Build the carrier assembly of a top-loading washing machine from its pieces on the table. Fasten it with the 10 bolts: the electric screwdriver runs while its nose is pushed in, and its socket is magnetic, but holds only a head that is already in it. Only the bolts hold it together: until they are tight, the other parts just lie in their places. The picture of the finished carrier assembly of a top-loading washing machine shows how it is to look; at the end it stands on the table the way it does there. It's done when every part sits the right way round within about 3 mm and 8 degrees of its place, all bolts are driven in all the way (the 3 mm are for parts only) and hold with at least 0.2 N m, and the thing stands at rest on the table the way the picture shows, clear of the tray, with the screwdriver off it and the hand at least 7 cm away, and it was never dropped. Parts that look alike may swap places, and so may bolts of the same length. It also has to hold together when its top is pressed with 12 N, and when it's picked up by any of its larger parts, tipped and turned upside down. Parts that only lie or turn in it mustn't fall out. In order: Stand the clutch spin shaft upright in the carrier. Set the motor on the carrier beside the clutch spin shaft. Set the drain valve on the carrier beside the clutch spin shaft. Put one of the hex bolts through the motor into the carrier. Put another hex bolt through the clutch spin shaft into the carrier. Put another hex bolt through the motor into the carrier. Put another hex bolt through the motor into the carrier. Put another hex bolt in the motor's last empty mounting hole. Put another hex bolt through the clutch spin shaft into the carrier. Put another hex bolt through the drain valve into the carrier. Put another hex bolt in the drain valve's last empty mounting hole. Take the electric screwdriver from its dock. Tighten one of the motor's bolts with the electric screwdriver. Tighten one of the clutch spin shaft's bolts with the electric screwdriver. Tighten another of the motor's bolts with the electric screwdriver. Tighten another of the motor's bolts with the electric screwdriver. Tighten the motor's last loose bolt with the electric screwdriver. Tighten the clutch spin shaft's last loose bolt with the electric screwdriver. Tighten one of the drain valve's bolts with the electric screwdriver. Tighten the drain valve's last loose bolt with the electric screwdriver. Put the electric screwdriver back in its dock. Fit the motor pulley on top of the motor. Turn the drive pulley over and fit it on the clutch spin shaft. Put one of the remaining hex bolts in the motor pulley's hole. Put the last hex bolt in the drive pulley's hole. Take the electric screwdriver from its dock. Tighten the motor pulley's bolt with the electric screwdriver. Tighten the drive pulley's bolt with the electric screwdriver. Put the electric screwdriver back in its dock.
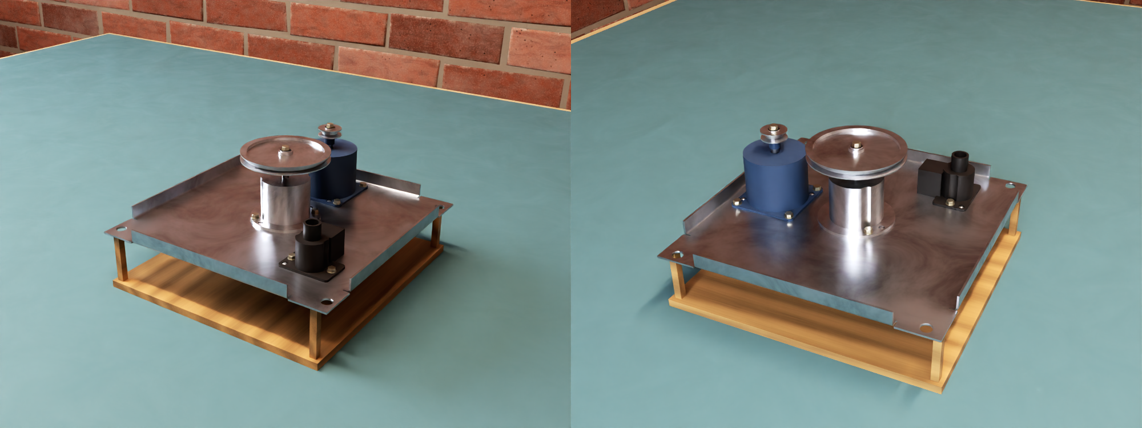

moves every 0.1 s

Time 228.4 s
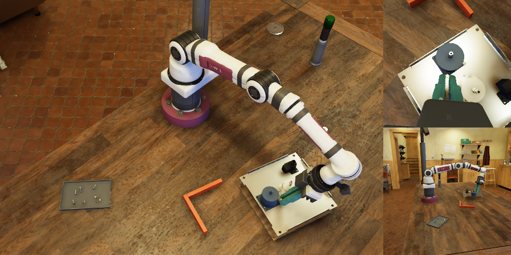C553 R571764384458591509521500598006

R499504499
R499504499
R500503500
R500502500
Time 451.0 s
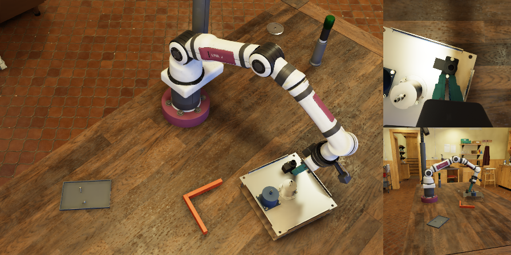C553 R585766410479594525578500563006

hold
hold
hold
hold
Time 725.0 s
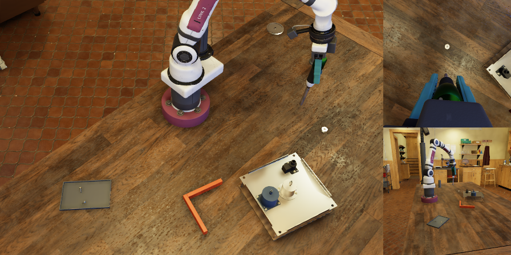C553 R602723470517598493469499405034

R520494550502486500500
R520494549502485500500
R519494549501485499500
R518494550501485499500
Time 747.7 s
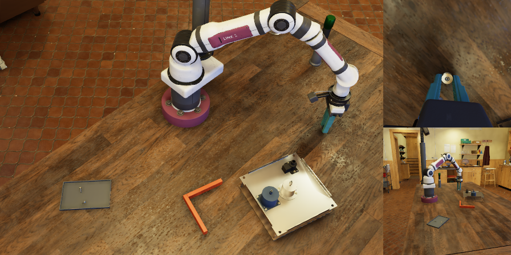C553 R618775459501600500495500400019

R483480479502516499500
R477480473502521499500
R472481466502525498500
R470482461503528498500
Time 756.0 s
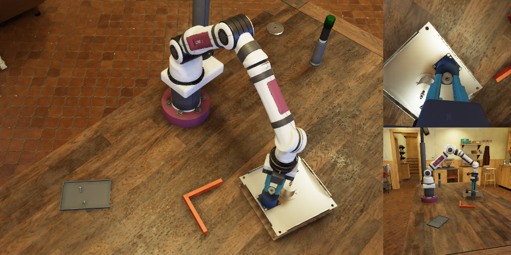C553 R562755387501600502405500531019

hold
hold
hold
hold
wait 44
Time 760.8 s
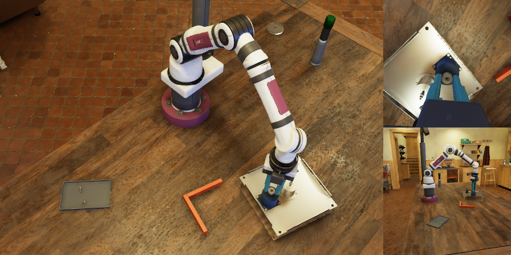C553 R562756387501600502405500531019

hold
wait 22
R501502500500500500517
hold
hold
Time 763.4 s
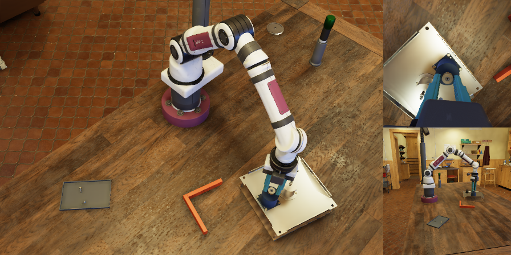C553 R562756387500600502405500531031

hold
hold
R499499500
R499498500
R500495500
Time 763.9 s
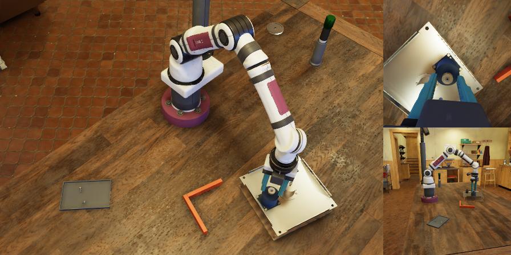C553 R562756387501600502405500531036

R500492500
R500489502
R500487504501500500500
R501487510502499500500
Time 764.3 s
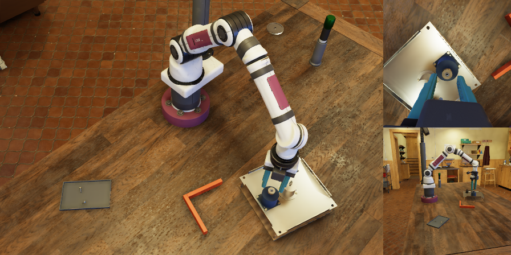C553 R562752387501600502405500531036

R503489518502499500500
R504493529503498500500
R506497538505498500540
R507501546506498501540
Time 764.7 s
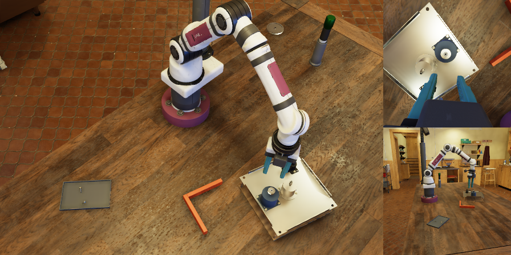C553 R564748399501600506404499529036

R509504552506497501540
R509506554507497500531
R509508554507497500500
R510508554507497500500
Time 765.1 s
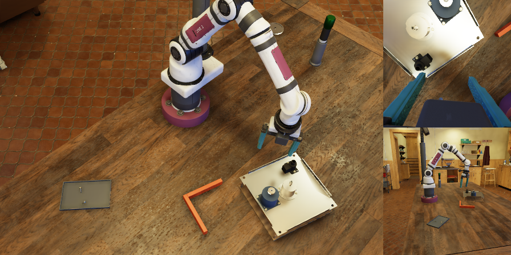C553 R567751421500599514403496524080

R509508554507497500500
R509507553507497499500
R509507554508497499500
R509506555508497500500
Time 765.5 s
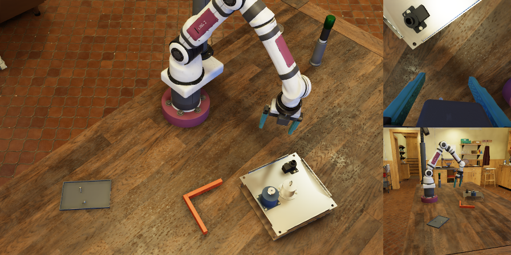C553 R571754443499597523402494520080

R508505554507497500500
R508505554507497499500
R509505554507497499500
R510506554508497499500
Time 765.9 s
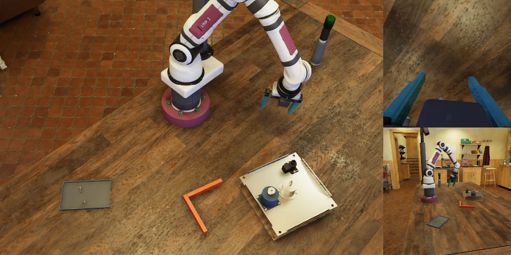C553 R574756466498595530401493515080

R509506554508497499500
R509507554507498499500
R509507553507498499500
R508507553508497499500
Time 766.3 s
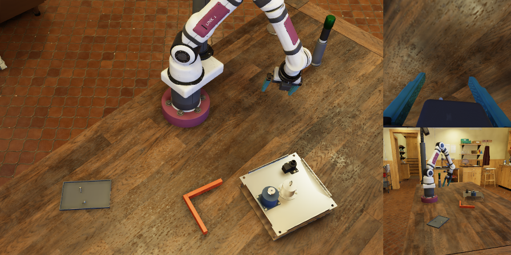C553 R578759488497592538401492510080

R507506553508497498500
R508506553507498498500
R510506554507498498500
R510507554508498499500
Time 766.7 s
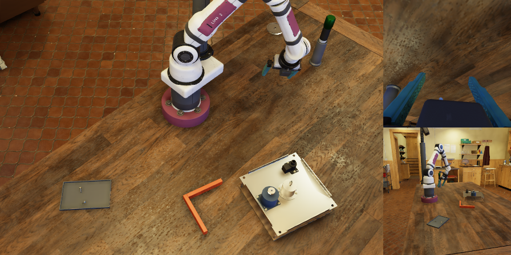C553 R581762510496589546400493505080

R509507555508497499500
R508507555508497498500
R509505555507498498500
R510504555507498498500
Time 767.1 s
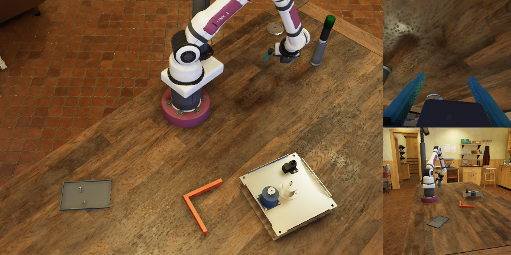C553 R585765533495584553400494501080

R511504554508498498500
R511506554508498498500
R511506554507498498500
R510506554507498498500
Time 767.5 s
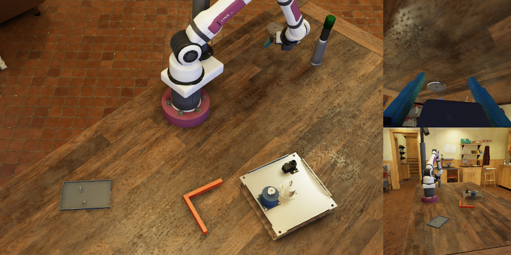C553 R588767556494580560400496496080

R510506552508498498500
R509506552508498498500
R508506550507499498500
R507506545506499498500
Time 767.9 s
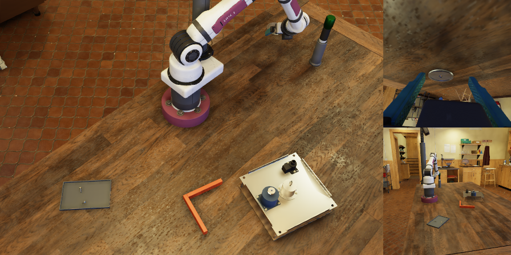C553 R592770577494574567400498493080

R506507539505499498500
R504507530
R503507520502500498500
R502506512
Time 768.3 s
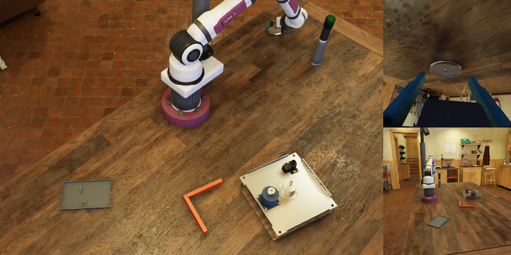C553 R593773590494571570400500491080

R501505507
R500502504501501500500
hold
R500500500
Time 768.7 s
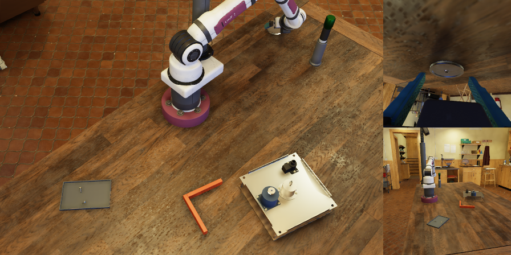C553 R593774592494571571400500492080

hold
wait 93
R500501502
R500503504
R500506506
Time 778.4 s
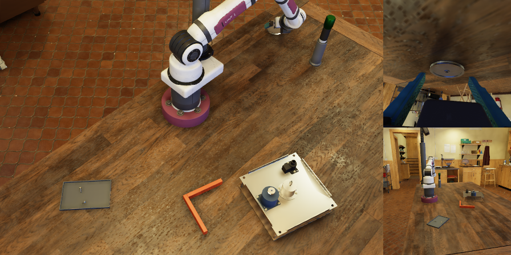C553 R593774592495570571400500492080

R500507507
R501507507
R500506506
R500505506
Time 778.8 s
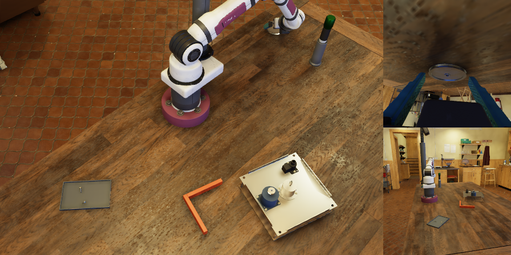C553 R593777595494571571400500492080

R500504505
R500504503
hold
hold
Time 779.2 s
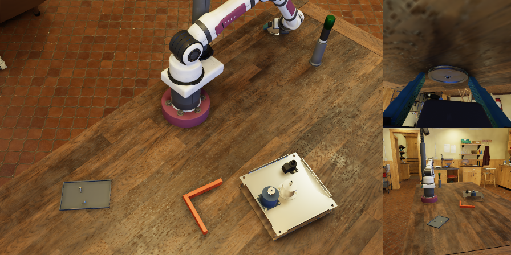C553 R593779597494570571400500492080

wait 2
R500500500500500500460
R500500500500500500460
R500500500500500500460
R500500500500500500460
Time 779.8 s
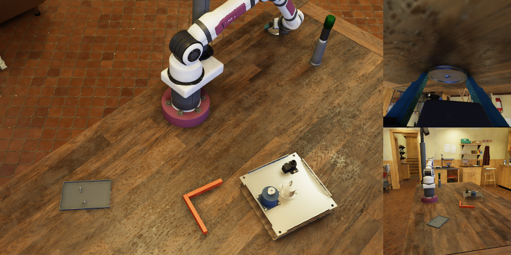C553 R593779597495570571400500492071

R500500500500500500490
R500500500500500500490
R500500500500500500490
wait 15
R500498500
R500495500
R500492499499500500500
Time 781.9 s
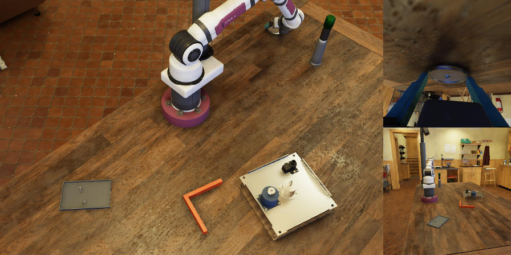C553 R593778597495570571400500492071

R499490497497499500500
R498489489493499499500
R496489480489499497500
R494491469483499496500
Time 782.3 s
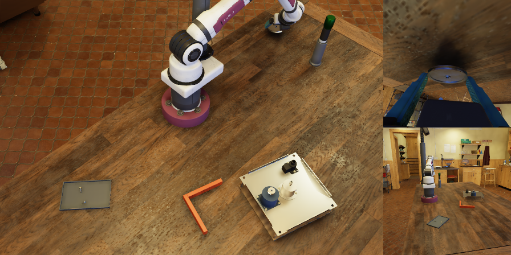C553 R592773591496578562400503491071

R491494461477499496500
R490497452471498495500
R489498446468497494500
R489500442466497494500
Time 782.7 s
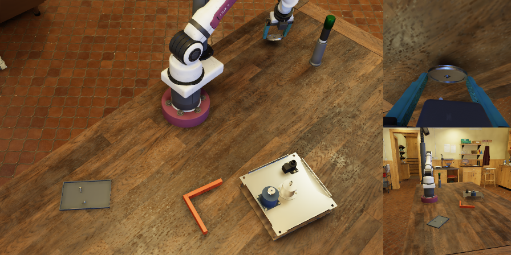C553 R588772570502596527401506486071

R489500441466498494500
R489499441465498494500
R487497441465498494500
R487496441465498494500
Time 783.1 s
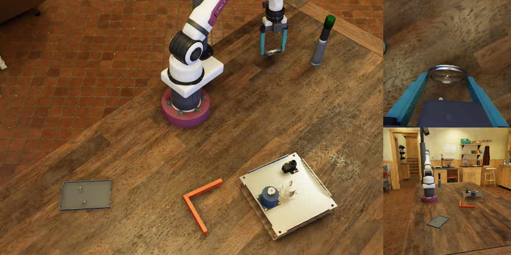C553 R583771546511598481402507480071

R488495442465498495500
R489494447467498496500
R490495454471498496500
R492498464477499497500
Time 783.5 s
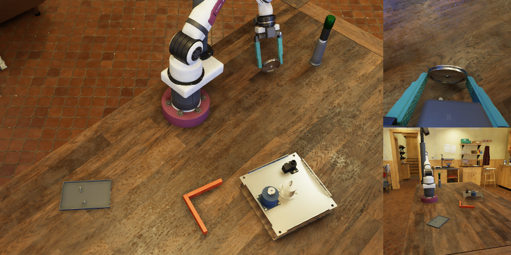C553 R579769525518580443403503475071

R494502472482500498500
R496505483489500499500
R498506491494499499500
R499505496
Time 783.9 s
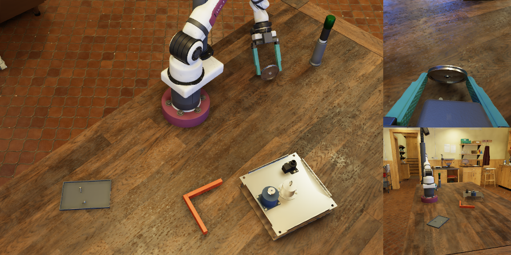C553 R577771519519571432403501474071

R499505499
R500503500
hold
hold
hold
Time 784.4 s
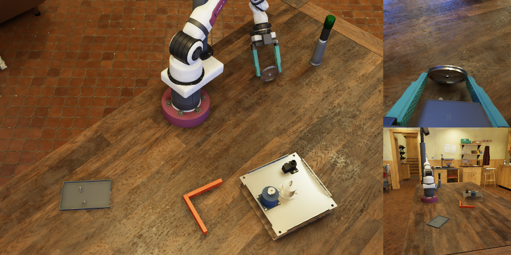C553 R577772519519571432404501474071

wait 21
R500501500
R500502500501501501500
R500502500
R500502500
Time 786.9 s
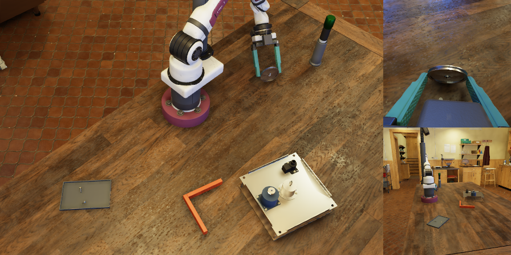C553 R577773519518572433403501475071

hold
R500501500
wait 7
R500501500500500500514
hold
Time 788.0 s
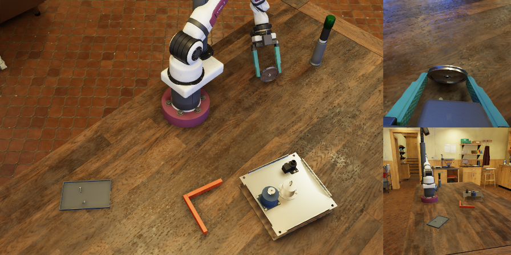C553 R577773519518571432403501475075

hold
hold
hold
R500500500504499501500
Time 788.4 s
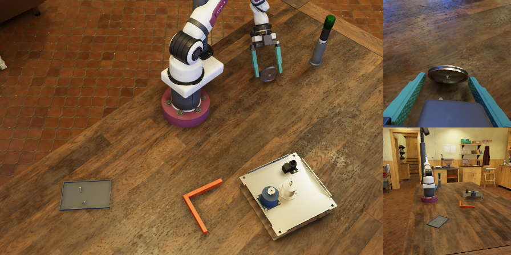C553 R577773519518571432403501475080

R500499500510499502500
R500498500518500505500
R500497501526500507500
R499498501531500509500
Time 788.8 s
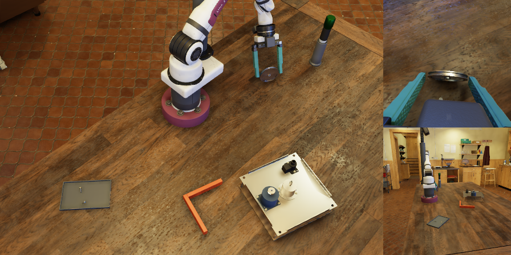C553 R577773519514587452403501474080

R498498501534500510500
R499498501534501510500
R500498501534501509500
R501499500534500509500
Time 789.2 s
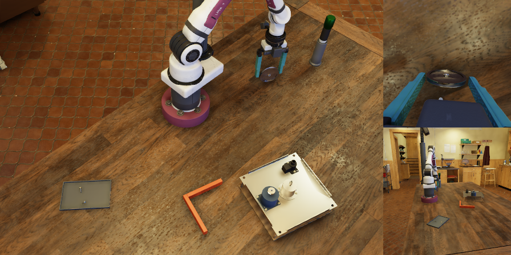C553 R577772519501600492403499474080

R501499500534500509500
R501499502534500509500
R501499503535500508500
R501499502536500508500
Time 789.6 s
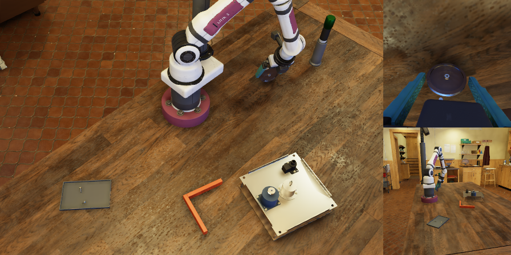C553 R577772519487588546403499475080

R501498501535500508500
R501497501534500508500
R501498501533500507500
R500499501527500506500
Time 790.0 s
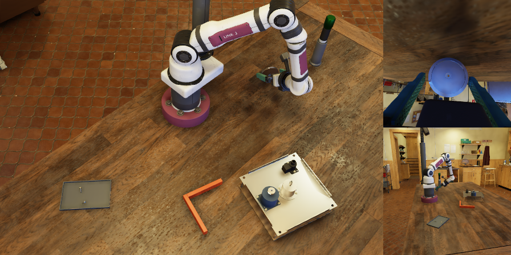C553 R578771519479553582403500475080

R499500500518500505500
R499500500510500503500
hold
hold
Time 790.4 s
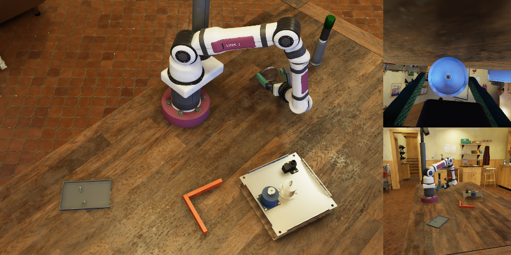C553 R577770519477537590403500475080

hold
hold
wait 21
R500501500
R499501500
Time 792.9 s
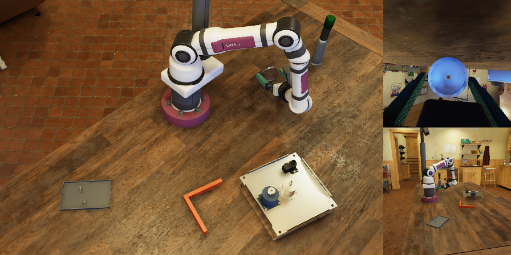C553 R577771520477537590403500475080

R499501500499500500500
R499501500
hold
hold
R500500500500500500460
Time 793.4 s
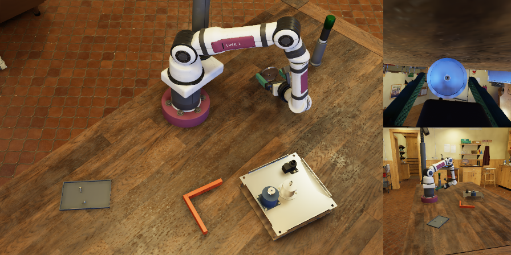C553 R577771520477538590403500475080

R500500500500500500460
R500500500500500500460
R500500500500500500490
R500500500500500500490
R500500500500500500490
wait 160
R500497500
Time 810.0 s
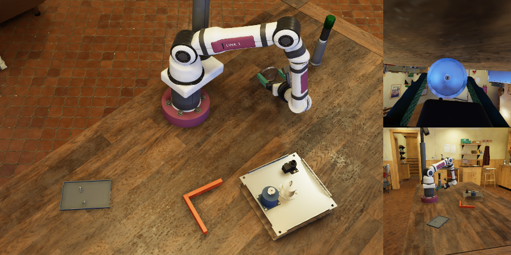C553 R577771520477538590403500475071

R500494499
R501491498499500500500
R501488494498501502500
R500486486496502505500
